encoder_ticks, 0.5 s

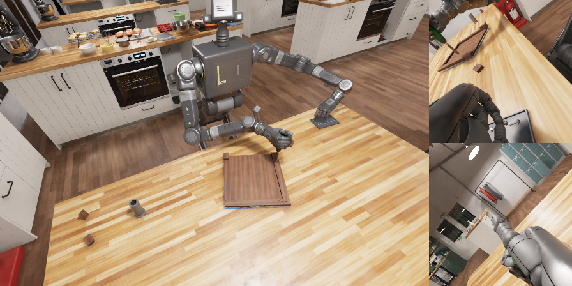R joints 31 12 -55 104 146 40 -31, 519 101 215, 47 88 -2, 88 -47 1, 0, tips 66 95 80, 22 43 74, 5 42 74, -11 40 73, -29 45 76. L joints 2 67 -2 74 111 -90 -102, 320 492 33, -1 -11 -99, -10 99 -11, 0, tips 18 -42 105, 19 -54 107, 6 -45 63, -10 -43 56, -22 -42 51. Torso joints 282. Base. Camera 1011 -471 850, -68 25 -69, 41 91 -7
2399,2184,1420,3233,3705,2508,1690,0,66,95,80,22,43,74,5,42,74,-11,40,73,-29,45,76,2067,2808,2028,2887,3307,1023,889,0,18,-42,105,19,-54,107,6,-45,63,-10,-43,56,-22,-42,51,282,0,0,2048

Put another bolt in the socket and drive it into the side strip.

2466,2183,1445,3328,3787,2680,1609,0,64,96,79,23,44,70,5,43,70,-11,40,70,-29,45,74,2238,2733,1921,2917,3316,962,1160,0,19,-47,102,20,-49,104,6,-45,63,-10,-43,56,-22,-42,51,282,0,0,2048
